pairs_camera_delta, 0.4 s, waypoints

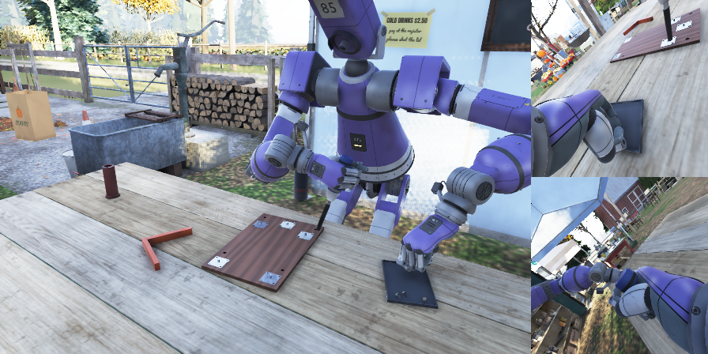R 249 -6 919, 95 15 28, 19 43 -88, 0, tips 35 64 103, 20 38 68, 5 37 67, -9 34 62. L 338 212 822, 4 93 36, 93 -17 32, 0, tips 18 -40 105, 19 -54 106, 7 -44 64, -10 -42 57. Base. Camera 498, 0 -94 -35

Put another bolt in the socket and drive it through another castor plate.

R: position x=-26 y=-22 z=-31 rotation rx=-1.9 ry=+6.2 rz=-8.6 thumb thumb_x=+0 thumb_y=+2 thumb_z=-1 index index_x=+1 index_y=+7 index_z=-10 middle middle_x=+0 middle_y=+7 middle_z=-9 ring ring_x=-1 ring_y=+11 ring_z=-8 | L: position x=-28 y=-33 z=-4 rotation rx=-2.0 ry=+25.4 rz=+7.9 thumb thumb_x=+0 thumb_y=-3 thumb_z=-1 index index_x=+0 index_y=+3 index_z=-1 middle middle_x=+0 middle_y=+0 middle_z=+1 ring ring_x=+0 ring_y=+0 ring_z=+0
